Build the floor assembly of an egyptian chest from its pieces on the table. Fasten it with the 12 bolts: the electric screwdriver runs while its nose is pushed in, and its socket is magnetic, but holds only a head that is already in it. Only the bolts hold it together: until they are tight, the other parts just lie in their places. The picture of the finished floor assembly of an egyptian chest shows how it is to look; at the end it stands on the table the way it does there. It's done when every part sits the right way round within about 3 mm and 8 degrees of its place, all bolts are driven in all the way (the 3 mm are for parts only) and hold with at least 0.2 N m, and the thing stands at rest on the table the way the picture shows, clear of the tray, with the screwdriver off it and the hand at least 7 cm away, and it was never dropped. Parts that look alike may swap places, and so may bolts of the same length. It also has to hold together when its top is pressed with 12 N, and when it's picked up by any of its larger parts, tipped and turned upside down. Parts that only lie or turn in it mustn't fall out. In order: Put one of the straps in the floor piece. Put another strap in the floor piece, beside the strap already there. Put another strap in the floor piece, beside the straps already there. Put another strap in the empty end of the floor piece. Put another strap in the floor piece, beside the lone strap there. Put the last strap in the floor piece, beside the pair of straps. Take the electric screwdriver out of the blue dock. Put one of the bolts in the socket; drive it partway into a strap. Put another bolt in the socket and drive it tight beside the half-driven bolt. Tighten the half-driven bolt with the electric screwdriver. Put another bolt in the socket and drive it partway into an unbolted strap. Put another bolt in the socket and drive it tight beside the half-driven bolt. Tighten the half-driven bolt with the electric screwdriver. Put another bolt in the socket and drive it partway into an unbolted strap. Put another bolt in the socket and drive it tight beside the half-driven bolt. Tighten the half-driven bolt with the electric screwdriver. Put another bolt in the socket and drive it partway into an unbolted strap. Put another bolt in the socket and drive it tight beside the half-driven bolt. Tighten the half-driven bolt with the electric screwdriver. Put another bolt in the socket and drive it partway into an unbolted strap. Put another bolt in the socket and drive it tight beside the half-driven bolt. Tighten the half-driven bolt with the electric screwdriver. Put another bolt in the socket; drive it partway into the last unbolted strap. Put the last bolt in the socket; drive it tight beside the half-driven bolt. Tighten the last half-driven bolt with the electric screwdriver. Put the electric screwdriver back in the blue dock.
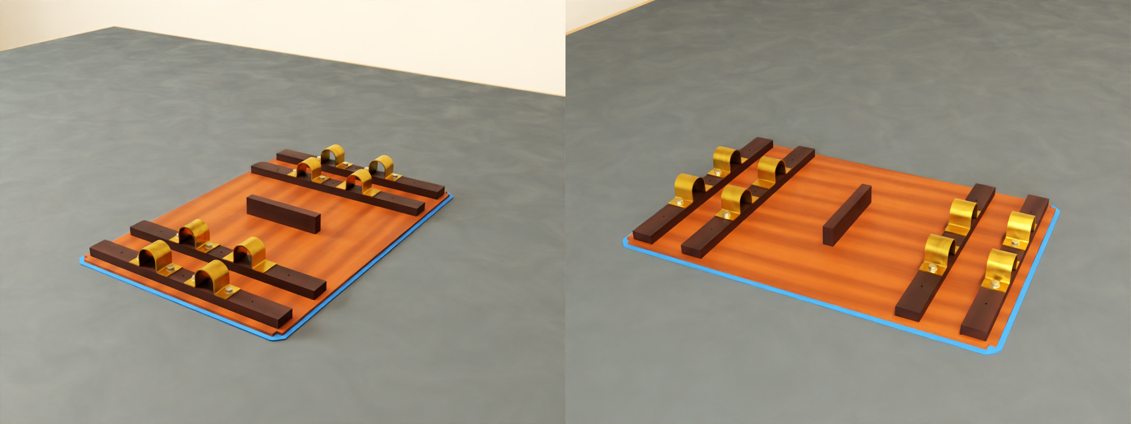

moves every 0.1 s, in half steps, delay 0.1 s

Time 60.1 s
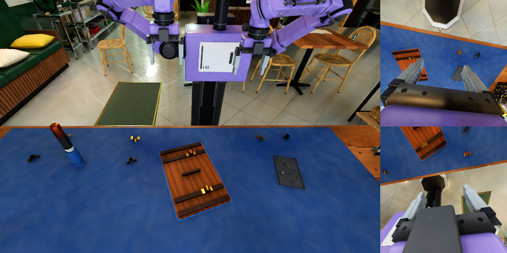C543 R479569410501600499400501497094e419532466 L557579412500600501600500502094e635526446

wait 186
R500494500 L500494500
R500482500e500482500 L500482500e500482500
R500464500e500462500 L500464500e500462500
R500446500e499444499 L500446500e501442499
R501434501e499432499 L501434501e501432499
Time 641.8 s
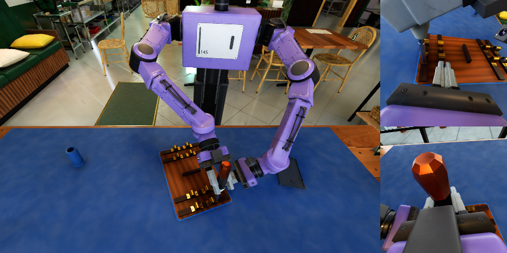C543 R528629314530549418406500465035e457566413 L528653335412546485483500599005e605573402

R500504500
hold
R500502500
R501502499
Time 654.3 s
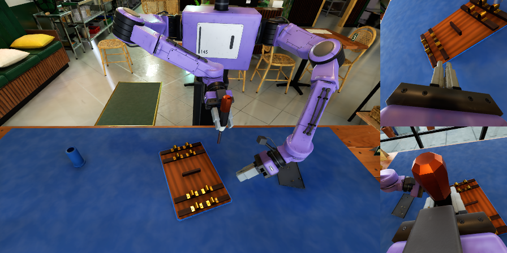C543 R531604362516549414402500482035e448539417 L549645337424564488531552580009e619555403

L554504506448552470500
R500498503 L554504506451554470500
L552504505452554471500
L554504503455556471500
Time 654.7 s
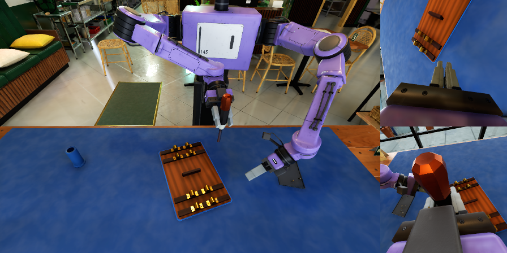C543 R531604362516549414402500482035e449539416 L557645337431572489558563552009e621552404

L554504503455558471500
L554506506458560471500
L552504505459560473500
L552504505462562473500e515490507
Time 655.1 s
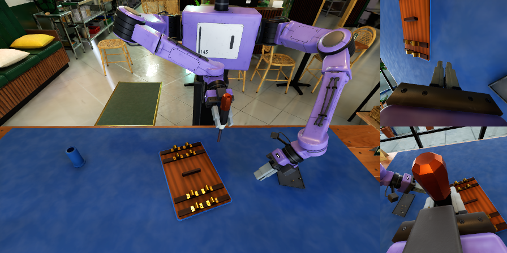C543 R531604362516549414402500482035e449539416 L567646338442581491581558506009e624548405

Re500504500 L554504506463564471500
L554502506465564473500
L554504506468566473500
L554500503469566474500
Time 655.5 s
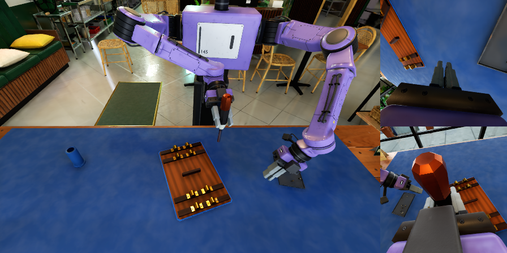C543 R531604362516549414402500482035e448539416 L576646339453588493583541463009e627547407

L554502503472568474500
L555502505473568473500
L555502505475570474500
L554502503478570474500
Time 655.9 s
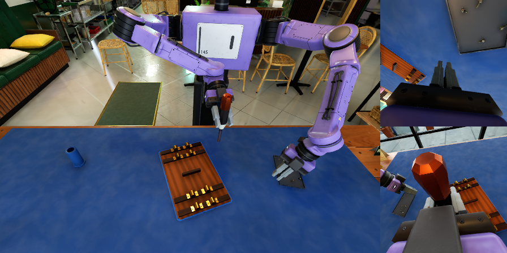C543 R531604362516549414402500482035e448539416 L585647340465593495565521427009e629546408

L554502503479572476500
L552502505482572476500
L548508506486566477500
L542516506490556482500
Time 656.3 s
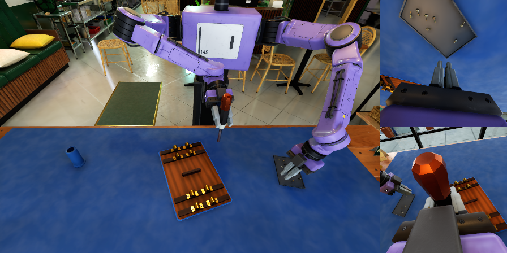C543 R531604362516549414402500482035e448539416 L592647341475597497535506406009e630545409

L530528504493538487500
L518538502496522493500
L508536500
L503528500
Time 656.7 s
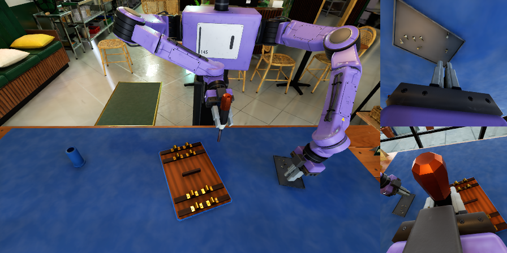C543 R531604362516549414402500482035e448539416 L598652342481598498513500401009e630547408

L499516501
L499508501
hold
hold
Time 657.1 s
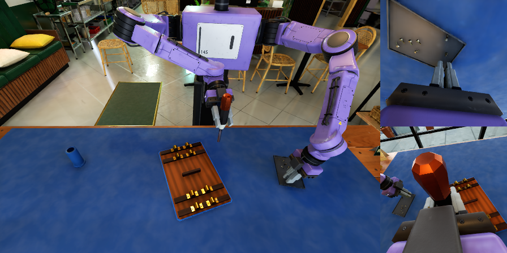C543 R531604362516549414402500482035e448539416 L598655342482598498513500401009e629550408

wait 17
L500500500500502500500
L503500503500510500500
L507500507500518500500
L511500509500522500500
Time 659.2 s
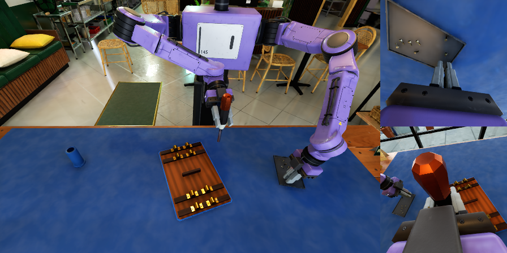C543 R531604362516549414402500482035e448539416 L598655342482598498508500400009e629550408

L513502507500524500500
L510506504500520500500
L507508501
L503510500
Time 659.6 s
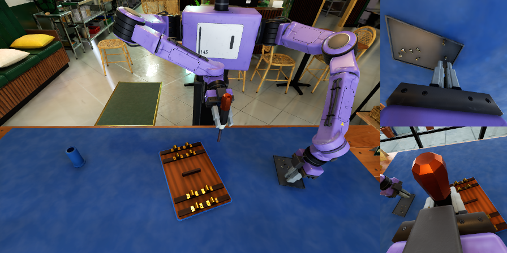C543 R531604362516549414402500482035e448539416 L600656343481598501496500400009e630552408

L503510500
L501508501
L501508501
hold
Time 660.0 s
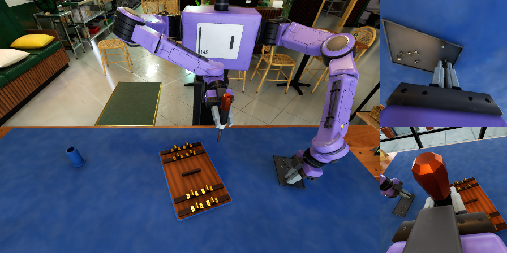C543 R531604362516549414402500482035e448539416 L600658343481598501496500400009e630553408

hold
hold
L499500501500500500497
hold
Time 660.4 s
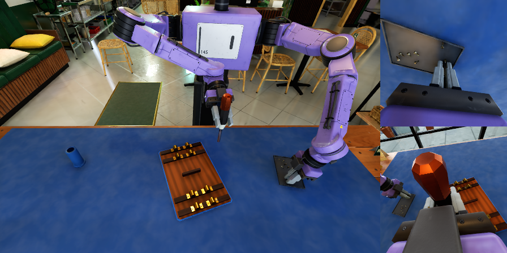C543 R531604362516549414402500482035e448539416 L600658343481598501496500400003e630553408

L499500501500500500505
hold
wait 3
L503498500
L504498499
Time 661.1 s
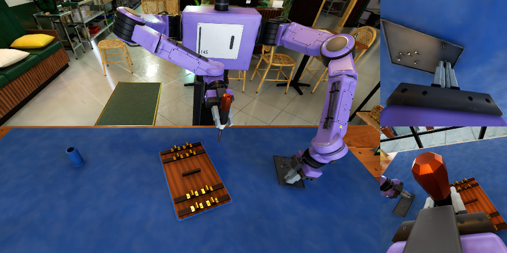C543 R531604362516549414402500482035e448539416 L600658343481598501496500400005e630553408

L507498499
hold
L506500500
L506500500
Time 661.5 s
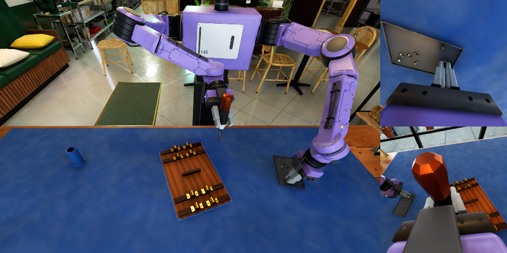C543 R531604362516549414402500482035e448539416 L601658343481598501496500400005e630554408

hold
L501502501
L500504500
L500506500
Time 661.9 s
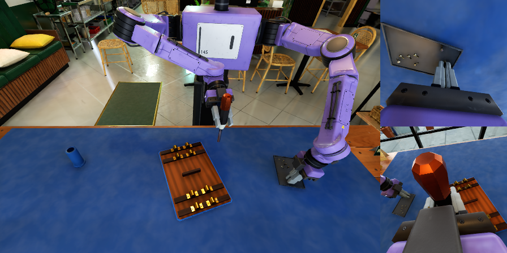C543 R531604362516549414402500482035e448539416 L601659343481598501496500400005e630554408

L500500500
hold
hold
hold
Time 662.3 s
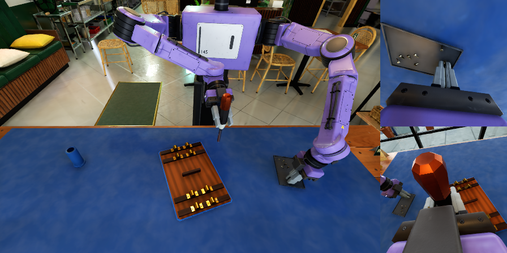C543 R531604362516549414402500482035e448539416 L601659343481598501496500400005e630554408

hold
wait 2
L499500501500500500497
hold
hold
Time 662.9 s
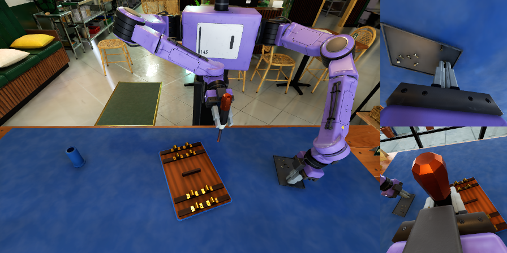C543 R531604362516549414402500482035e448539416 L601659343481598501496500400002e630554408

hold
hold
L500496500500500500509
L499494501
L499486501
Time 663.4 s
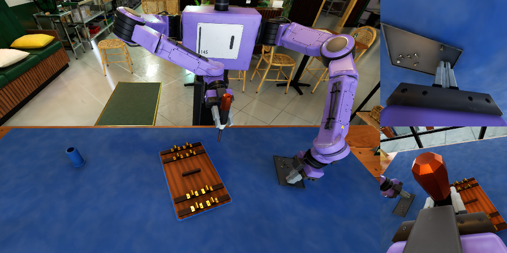C543 R531604362516549414402500482035e448539416 L601658343482598501496500400002e630554408

L500482503500500500509
hold
L501492501500500500509
hold
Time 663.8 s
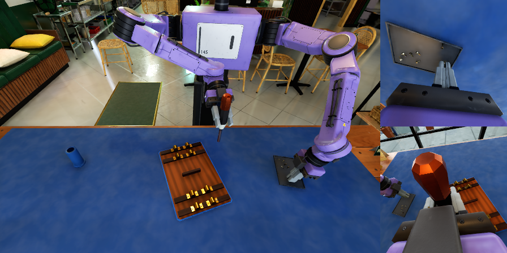C543 R531604362516549414402500482035e448539416 L601656343482598501496500400003e631552408

hold
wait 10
L500488500
L500472500
L496460504501490504500
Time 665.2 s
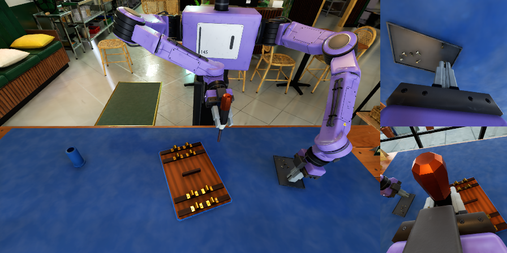C543 R531604362516549414402500482035e448539416 L601654343482598501496500400003e631551409

L486458508503476509500
L474468514508458517500
L466480517511444523500
L457490519515434530500
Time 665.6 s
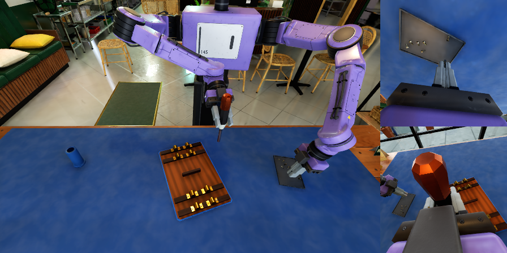C543 R531604362516549414402500482035e448539416 L598649345474597499516504401003e634547411

L455494522520430531500
L453496524522430534500
L453494524525432534500
L455494522528434534500
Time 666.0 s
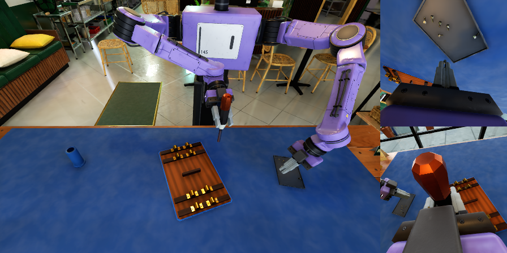C543 R531604362516549414402500482035e448539416 L590648348457590496552521417003e638546413

L457494522531436534500
L457494522534436534500
L457492522538438536500
L457492522541440536500
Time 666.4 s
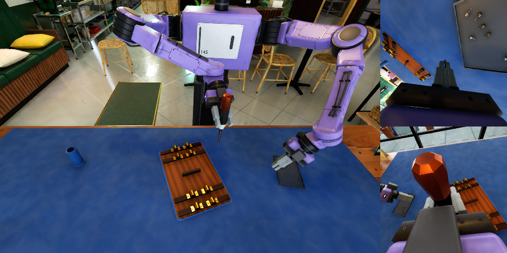C543 R531604362516549414402500482035e448539416 L583646351442581493571547449003e641548416

L456492524542444537500
L457490522545446537500
L456492524546448539500
L459492524549450539500
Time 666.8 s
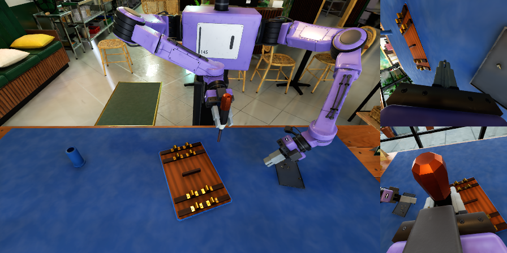C543 R531604362516549414402500482035e448539416 L575645354428568491569571488003e644552418

L459494524551452537500
L459492524552454539500
L459492524555458539500
L459492524556460540500
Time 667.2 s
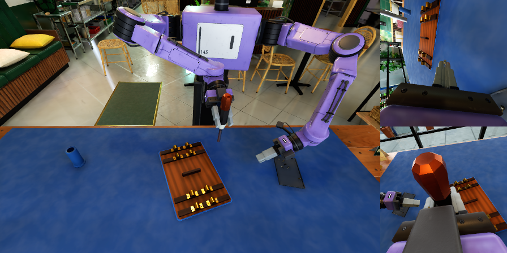C543 R531604362516549414402500482035e448539416 L568644358417554488549582529003e646557419

L459490524559464540500
L459490524560466542500
L460488522562470540500
L462490524563474542500
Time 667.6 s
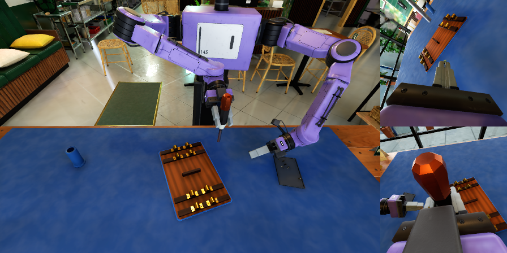C543 R531604362516549414402500482035e448539416 L561643362408537486520573565003e646562420

L462490524563476542500
L462492524565480543500
L462490524566482542500
L460492525565486540500
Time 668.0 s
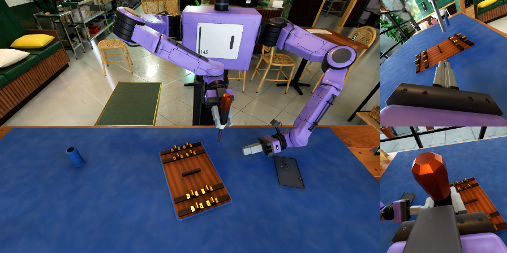C543 R531604362516549414402500482035e448539416 L555642366403519485495545589003e644568420

L457490522560490539500
L452492519553494534500
L448490512545496529500
L441492505534498520500
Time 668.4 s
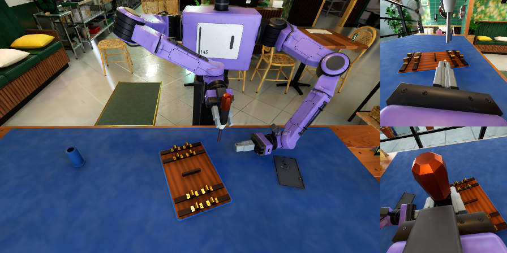C543 R531604362516549414402500482035e448539416 L547640370401503484484511598003e641574418

L432490499521498513500
L431494495
L435496491
L446498491
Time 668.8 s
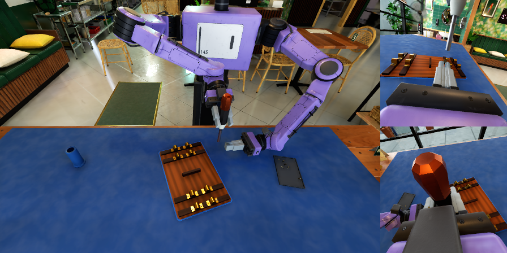C543 R531604362516549414402500482035e448539416 L535639369401499483483500599003e635577415

L458498494500500500500
L472498497
hold
L494498500
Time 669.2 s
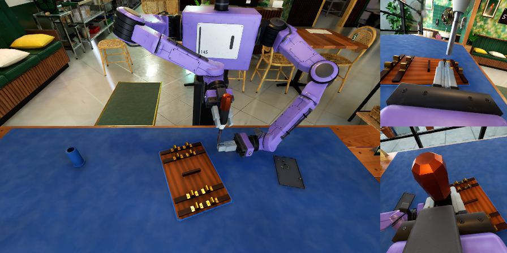C543 R531604362516549414402500482035e448539416 L530639368401499483483500599003e632578413

hold
hold
L500500500
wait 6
L499496501
L499494501
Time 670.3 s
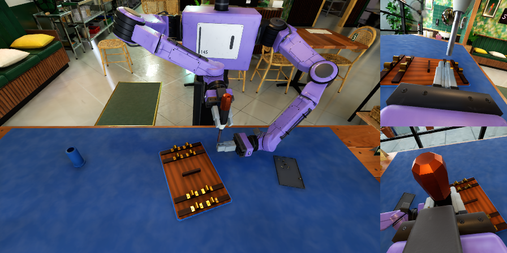C543 R531604362516549414402500482035e448539416 L529639368401499483483500599003e632578413

L499490501
L499488501
L499488501
L499488501
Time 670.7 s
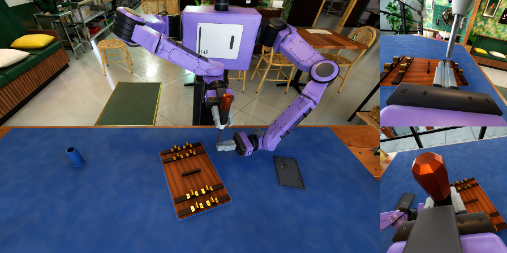C543 R531604362516549414402500482035e448539416 L529637368401499483483500599003e632577413

L500490500
L501490501
L501492501
L503492503
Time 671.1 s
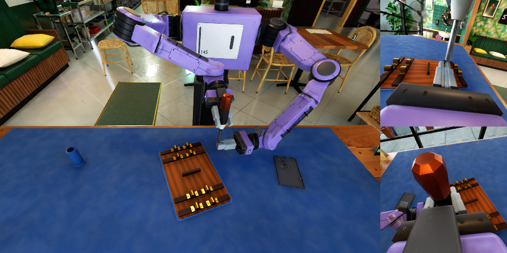C543 R531604362516549414402500482035e448539416 L529636368401499483483500599003e633576413

hold
L503492503500500500509
hold
L501496501
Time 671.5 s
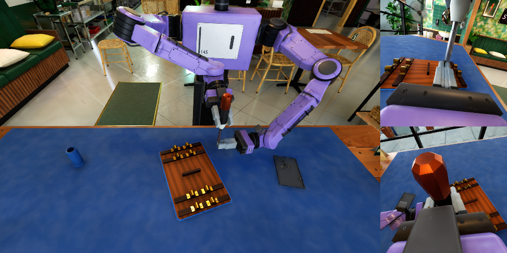C543 R531603362516549414402500482035e448539417 L529635368401500483483500599003e634575413

L501496501
hold
L501500501
L500502500
L499504504
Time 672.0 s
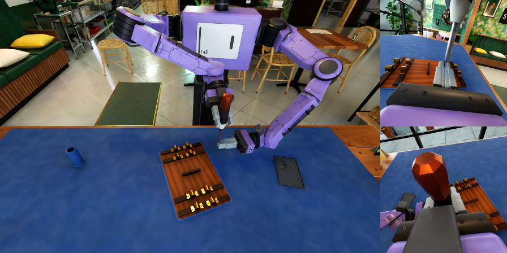C543 R531603362516549414402500482035e448539417 L530635368401500483483500599003e634575413

L499506507
L497504508
hold
hold
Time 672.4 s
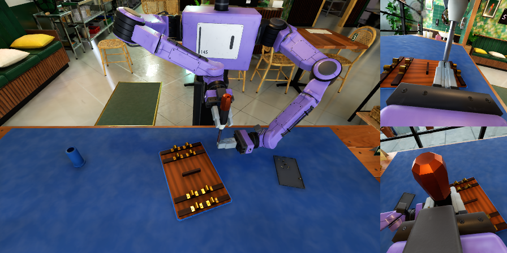C543 R531604362516549414402500482035e448539416 L529636369401499483483500599003e634576414

hold
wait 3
L500498500500500500490
hold
hold
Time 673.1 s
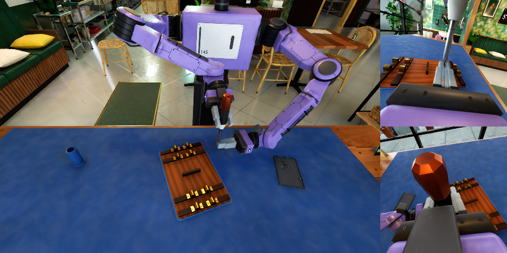C543 R531604362516549414402500482035e448539416 L529636369401499483483500599002e634576414

L501498501
L501494501
L501492501
L499492501
L499490501
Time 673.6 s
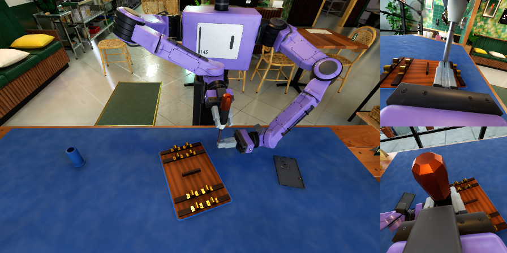C543 R531604362516549414402500482035e448539416 L529635369401500483483500599002e634575414

L497488500
L499486499
L499484499
hold
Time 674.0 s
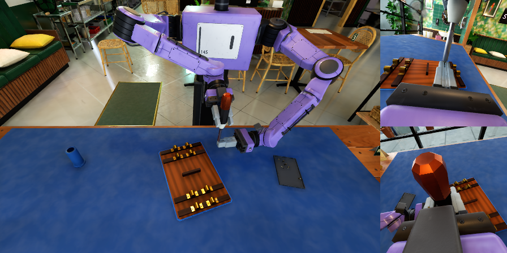C543 R531603362516549414402500482035e448539417 L529634369401500483483500599002e635574414

L499486501
L499490501
hold
hold
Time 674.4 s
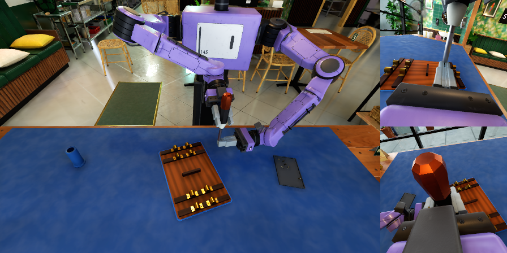C543 R531603362516549414402500482035e448539417 L529633369401500483483500599002e635574414

hold
L500500500
L500508500
L500508500
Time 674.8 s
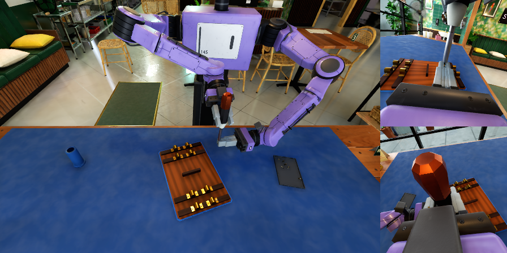C543 R531603362516549414402500482035e448539417 L529633369401500483483500599003e635574414

hold
hold
hold
hold
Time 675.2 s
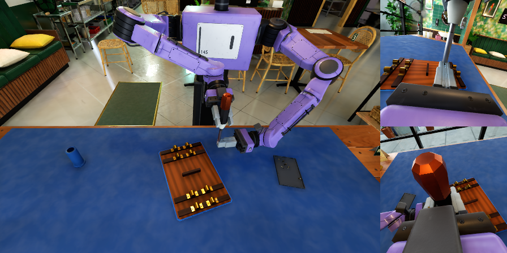C543 R531603362516549414402500482035e448539417 L529634369401500483483500599001e634575414

hold
hold
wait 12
L500498500500500503515
L500498500500500503509
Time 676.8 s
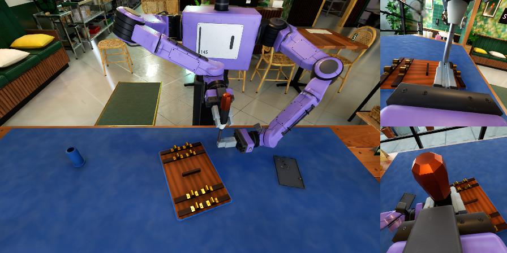C543 R531603362516549414402500482035e448539417 L529634369401500483483500599005e634575414

hold
L500502503
hold
hold
L501502501
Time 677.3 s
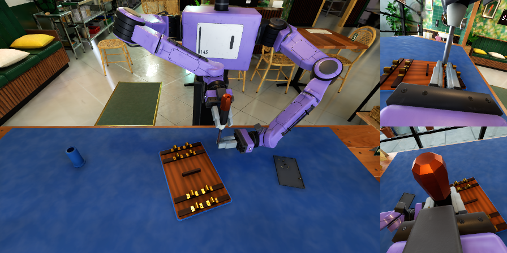C543 R531604362516549414402500482035e448539416 L529634369401498483483500599012e634575414

L504506501
L510510501
R500494500 L520512503
R499492499 L531512506
R496490490 L545508509
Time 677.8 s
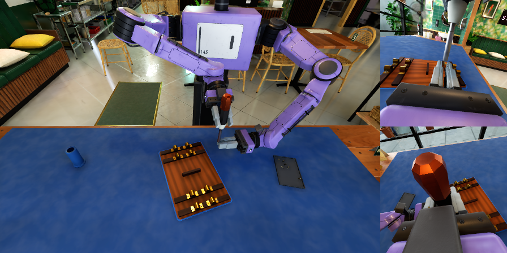C543 R531603362516549414402500482035e448539417 L531636369401499483483500599010e635576414

R492498472500498500500 L552506508500500497500
R486508443500494500500 L547508496501500490500
R480520414500490500500 L526512478503500480500
R473530392500488500500e476544501 L495518455505500468500
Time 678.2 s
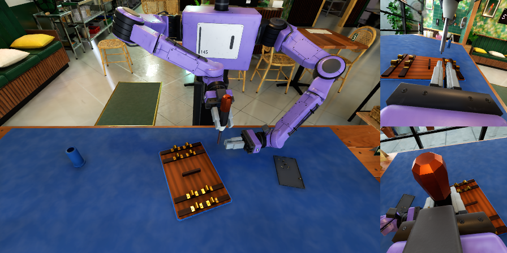C543 R530604356517549415402500480035e446541417 L539637370401502483483500599010e639573416

R467536381500488500500 L469522438507500459500
R467538378500488500500 L453524429507500453500
R467538378500486500500 L448528430506500452497
R469536377499486499500e514548492 L450530435506500455500
